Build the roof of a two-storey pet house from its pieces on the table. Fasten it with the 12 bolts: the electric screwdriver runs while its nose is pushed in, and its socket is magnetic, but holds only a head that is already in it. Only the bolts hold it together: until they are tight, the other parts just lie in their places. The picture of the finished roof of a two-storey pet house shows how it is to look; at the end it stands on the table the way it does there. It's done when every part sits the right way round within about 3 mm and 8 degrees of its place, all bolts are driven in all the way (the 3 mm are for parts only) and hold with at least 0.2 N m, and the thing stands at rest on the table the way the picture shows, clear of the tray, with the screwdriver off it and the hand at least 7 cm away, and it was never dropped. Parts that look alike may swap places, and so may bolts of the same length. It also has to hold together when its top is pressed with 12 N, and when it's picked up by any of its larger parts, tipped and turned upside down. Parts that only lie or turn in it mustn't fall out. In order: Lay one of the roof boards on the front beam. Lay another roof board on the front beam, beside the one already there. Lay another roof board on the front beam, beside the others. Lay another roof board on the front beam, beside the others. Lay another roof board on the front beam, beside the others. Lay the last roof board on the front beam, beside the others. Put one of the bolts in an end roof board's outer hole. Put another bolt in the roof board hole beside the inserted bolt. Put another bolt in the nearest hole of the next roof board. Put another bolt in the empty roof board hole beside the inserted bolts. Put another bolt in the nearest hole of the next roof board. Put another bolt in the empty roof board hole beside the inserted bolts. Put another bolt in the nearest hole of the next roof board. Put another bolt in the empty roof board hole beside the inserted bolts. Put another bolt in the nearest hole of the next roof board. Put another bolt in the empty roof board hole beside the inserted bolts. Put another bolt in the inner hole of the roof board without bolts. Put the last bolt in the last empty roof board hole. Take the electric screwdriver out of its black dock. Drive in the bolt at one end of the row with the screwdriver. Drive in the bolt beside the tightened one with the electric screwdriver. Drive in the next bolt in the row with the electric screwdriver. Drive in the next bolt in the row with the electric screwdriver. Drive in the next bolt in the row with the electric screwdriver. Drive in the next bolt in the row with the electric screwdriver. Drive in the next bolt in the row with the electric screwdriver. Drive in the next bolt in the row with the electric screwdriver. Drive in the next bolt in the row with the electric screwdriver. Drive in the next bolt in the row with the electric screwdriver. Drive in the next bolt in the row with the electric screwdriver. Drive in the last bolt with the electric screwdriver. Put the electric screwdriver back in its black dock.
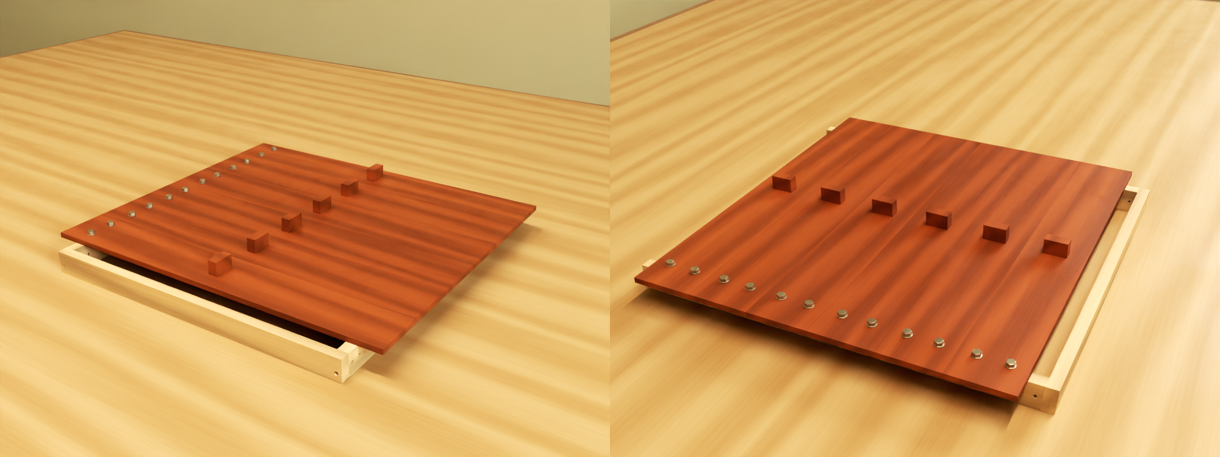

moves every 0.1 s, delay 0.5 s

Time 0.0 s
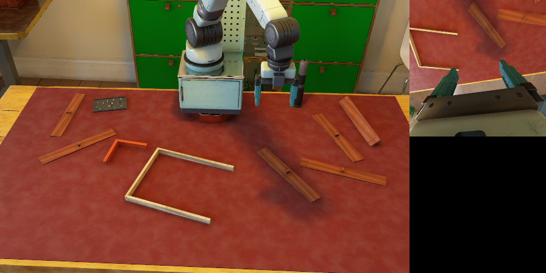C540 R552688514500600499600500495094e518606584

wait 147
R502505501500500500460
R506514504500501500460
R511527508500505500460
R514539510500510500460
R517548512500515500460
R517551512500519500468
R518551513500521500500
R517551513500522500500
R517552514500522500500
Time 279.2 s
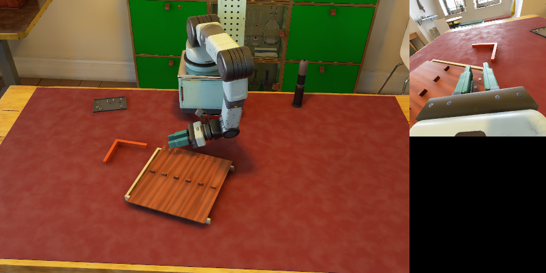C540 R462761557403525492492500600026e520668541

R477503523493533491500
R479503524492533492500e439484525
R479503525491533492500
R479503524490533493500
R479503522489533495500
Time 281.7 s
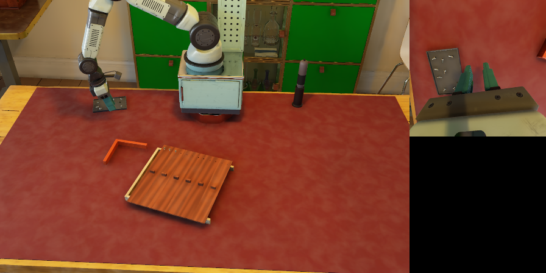C540 R399765616524597505518500402026e420635623

R481514526502512504500
R488515516501506502500
R495514507
R498509502
R499504500500500501500
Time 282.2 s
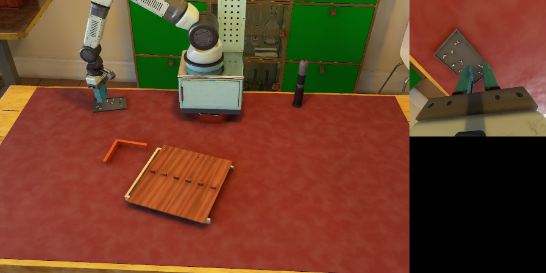C540 R386766633504600498460500408026e420635632

hold
R501500500
hold
hold
hold
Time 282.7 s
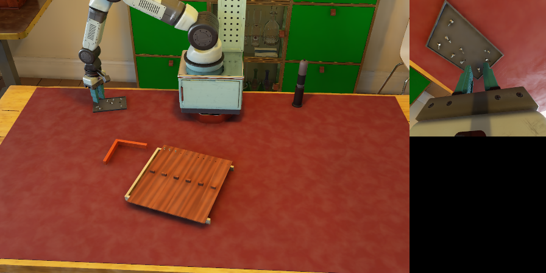C540 R380772641500600500449500414026e417641635

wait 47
R500500500500500500484
R500501500
R500503500
R500505500
R500507500
R500508500
R500507500
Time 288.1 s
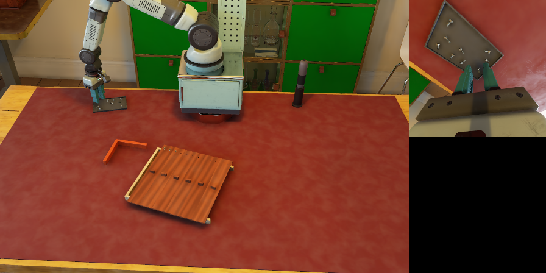C540 R380773641500600500449500414026e417641635

R500507500
R500506500
R500504500
R500502500
R500501500
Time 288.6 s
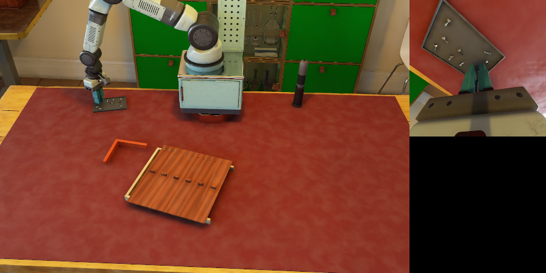C540 R380776641500600500449500414010e416644635

R500501500501500500490
hold
hold
hold
hold
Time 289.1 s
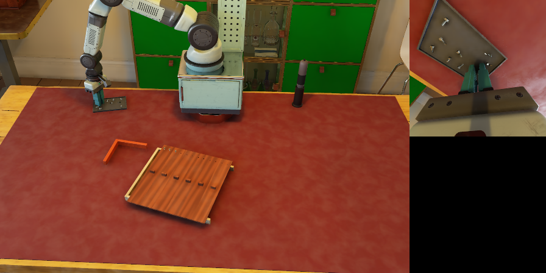C540 R380778641500600500449500414010e415646635

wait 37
R500500500
R501492499500499500500
R504483495499498500500
R512479483499494498500
R520481472498488496500
R527486464497479492500
R531491462497471490500e505491489
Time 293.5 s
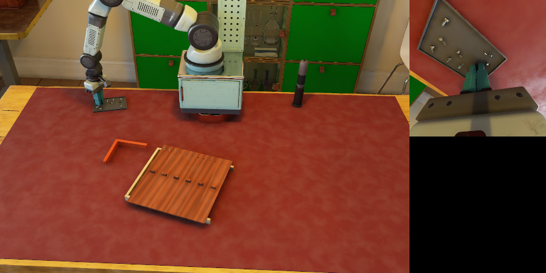C540 R380778641500600500449500414006e415645634

R529495466498468488500
R526497471499467488500
R525498473500467488500
R525497475502467488500
R524497477504467488500
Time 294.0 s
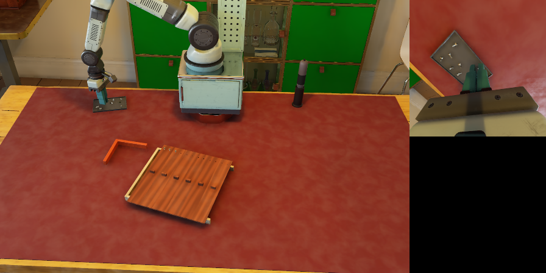C540 R390769628508600498471500404006e419636630

R525497477505467489500
R524498477506467490500
R523498479507467490500
R522498479508466491500
R521497480509467493500e514506457
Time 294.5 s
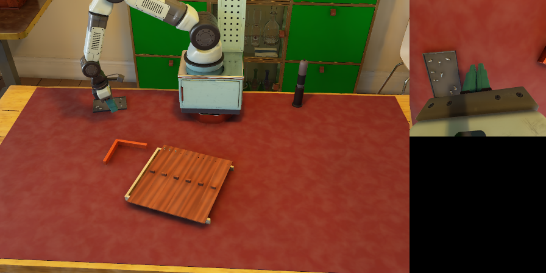C540 R404767613527596510532501405006e420636620

R522497480510467494500
R522496479511467495500
R521496479512467497500
R521497480512467498500
R521497481512467500500
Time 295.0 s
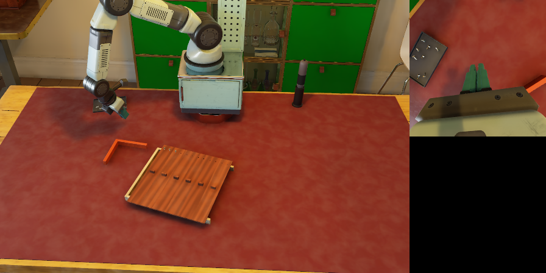C540 R416766602530588537578500437006e424639598

R521497479512467501500e541508457
R521496478512466502500
R521495478511467504500
R521495478510467505500
R522495477510467506500
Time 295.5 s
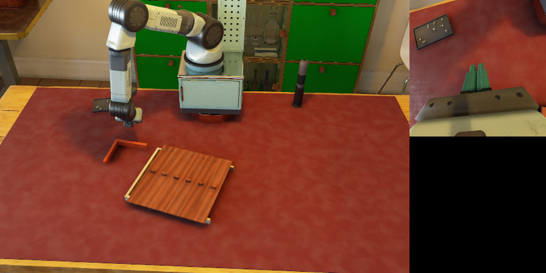C540 R427764592504576565600500494006e438642573

R523496476509467508500e558514473
R523496475508466509500
R523495475507467510500
R525495474506467510500
R526496474504467511500
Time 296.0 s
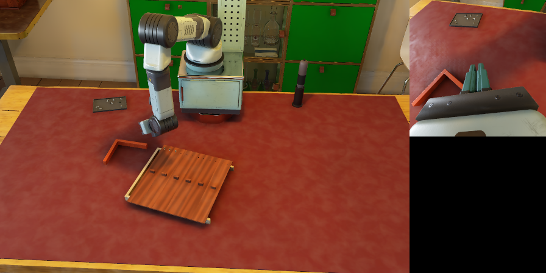C540 R440762580453558566582500558006e463646552

R529497473503467511500
R534499472502469511500e560526501
R538502473500473510500
R536507476500480507500
R527511483500488504500
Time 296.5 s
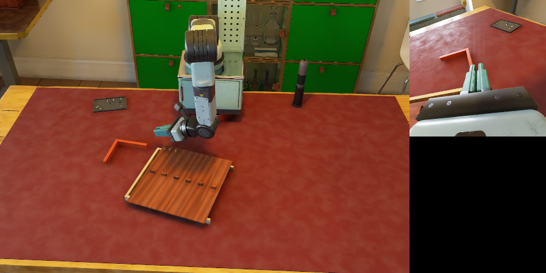C540 R451760568416541535539500592006e496654542

R517514490
R508514496500498501500
R502509499
hold
hold
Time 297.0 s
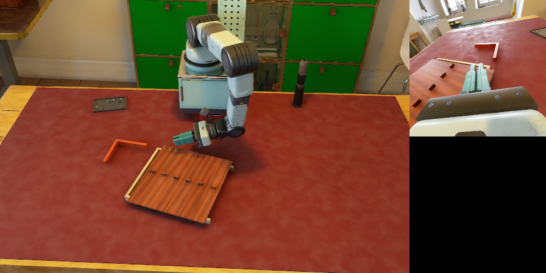C540 R471761553404523486486500599006e526666543

hold
hold
hold
hold
hold
hold
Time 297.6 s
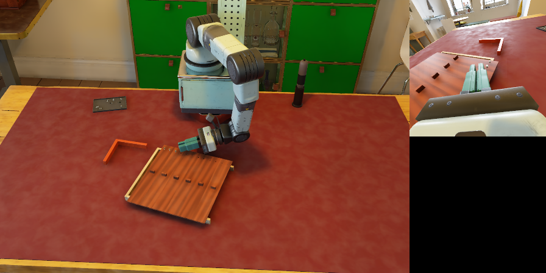C540 R474765552404521483482500598006e531673543

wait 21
R500501500
R500503500
R500504500
R500504500
R500504500
R500503500
R500502500
R500502500
R500502500
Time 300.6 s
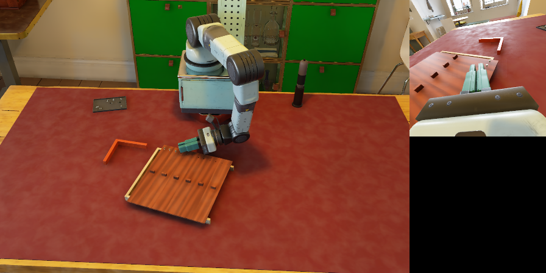C540 R474766552404522483483500598006e531674543

R500503500
hold
hold
hold
hold
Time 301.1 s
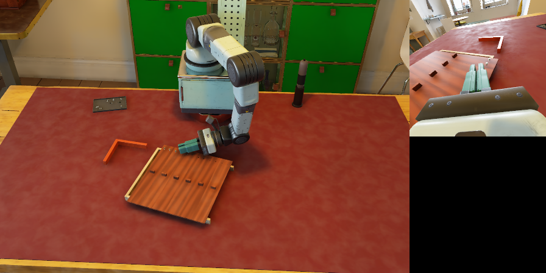C540 R474768552404522483483500598006e531675543

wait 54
R500501500
R500502500
hold
R500501500500500500515
R500500500500500500506
hold
R500500500
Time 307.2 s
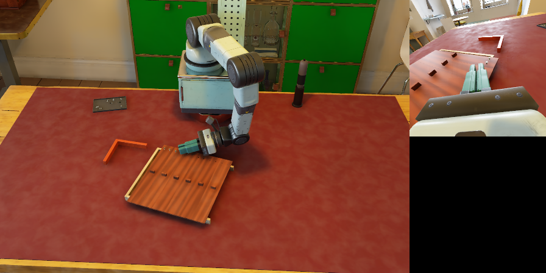C540 R474769552404522483483500598006e531676543

R500500500500500500514
R499493501
R496484502500501499500
R484481506500507498500e479476496
R471482511500515496500
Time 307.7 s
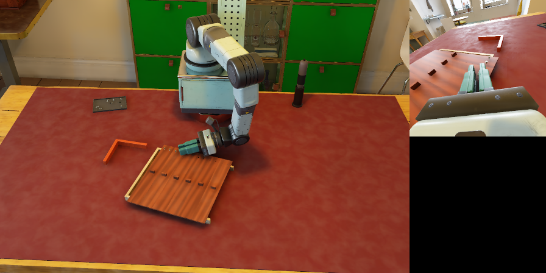C540 R474769552404522483483500598012e531677543

R466488516500524495500
R467494518499531493500
R471499518498534492500
R476500517498535492500
R480501516497534493500e441487504
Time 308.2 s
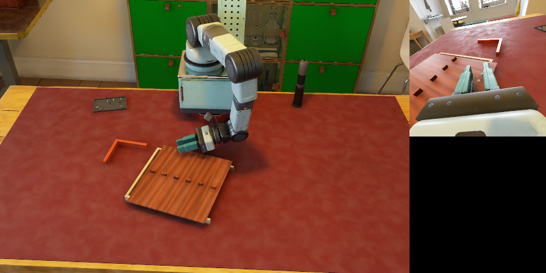C540 R471764553404523487487500599026e528671543

R481501515495535493500
R482501516495534494500
R483501516494534494500
R484501515493534495500
R484501515493534496500
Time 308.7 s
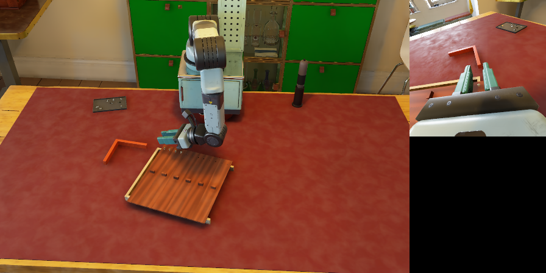C540 R456761560411534532534501594026e500659540

R485501515493534497500
R485501515492535498500e450496528
R486502514492534500500
R487503514492534500500
R487502514492535501500
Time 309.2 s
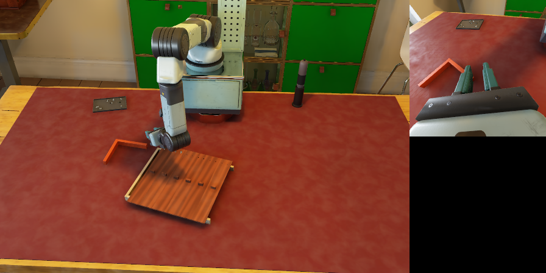C540 R446761569457549575587500550026e470654546

R487501513492534502500
R487501513492534503500
R486501514493535504500
R487502515494534505500e473491542
R487502515494534506500
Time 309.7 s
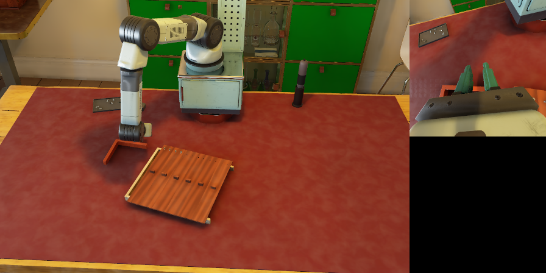C540 R438762577509561578599500488026e445651561

R486501515495535507500
R486500515496534507500
R486500516497534507500
R486500516497534508500
R487500516498534508500
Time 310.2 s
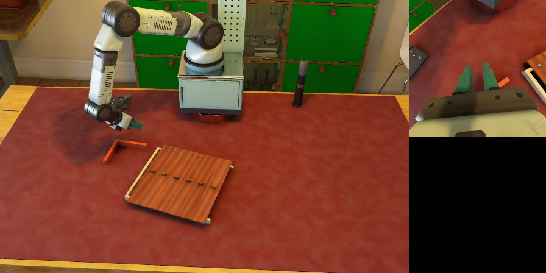C540 R430763584547572550573500431026e429647580

R487501518500534508500
R487501518501534508500
R487501519502534508500
R487501520503534508500
R488501522504534507500
